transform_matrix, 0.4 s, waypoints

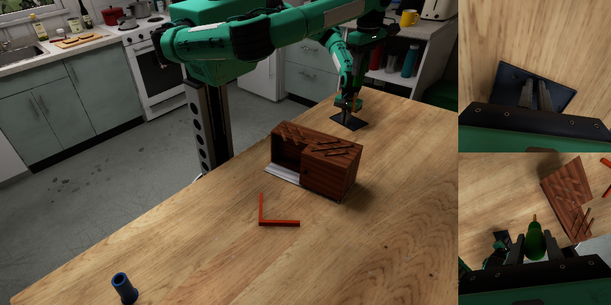R 587 125 1146, 0 0 -100, -20 -98 0, 34. L 440 371 775, 0 0 -100, -100 -4 0, 9. Base. Camera 1002 -740 1544, -63 47 -61, 65 75 -10
right matrix: 0.979 -0.204 0.004 0.587 -0.204 -0.979 -0.004 0.125 0.005 0.003 -1.000 1.146; gripper: 0.034
left matrix: 0.041 -0.999 0.001 0.440 -0.999 -0.041 -0.004 0.371 0.004 -0.001 -1.000 0.775; gripper: 0.009
base: 0.000 0.000 0.000

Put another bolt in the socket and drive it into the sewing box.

right matrix: 0.979 -0.204 0.007 0.588 -0.204 -0.979 -0.001 0.126 0.007 0.000 -1.000 1.146; gripper: 0.000
left matrix: 0.042 -0.999 0.001 0.441 -0.999 -0.042 -0.005 0.372 0.005 -0.001 -1.000 0.774; gripper: 0.010
